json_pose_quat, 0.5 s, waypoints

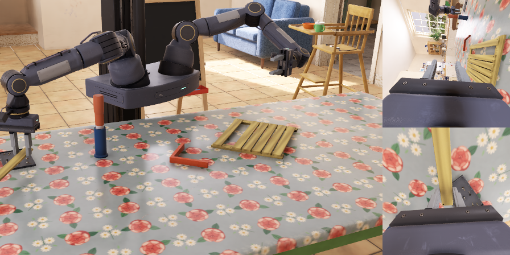R 214 -746 823, 0 0 -100, -83 -56 0, 31. L 520 227 982, 0 -100 -1, -1 1 -100, 46. Base. Camera 1514 -1470 1446, -60 72 -36, 76 65 2
{"right": {"position": [0.214, -0.746, 0.823], "rotation": [0.002, 0.883, -0.469, -0.001], "gripper": 0.031}, "left": {"position": [0.520, 0.227, 0.982], "rotation": [0.002, 0.003, -0.709, 0.705], "gripper": 0.046}, "base": [0.000, 0.000, 0.000]}

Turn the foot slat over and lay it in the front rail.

{"right": {"position": [0.295, -0.736, 0.861], "rotation": [0.072, 0.953, -0.292, -0.021], "gripper": 0.021}, "left": {"position": [0.449, 0.191, 1.009], "rotation": [0.002, 0.002, -0.708, 0.706], "gripper": 0.052}}
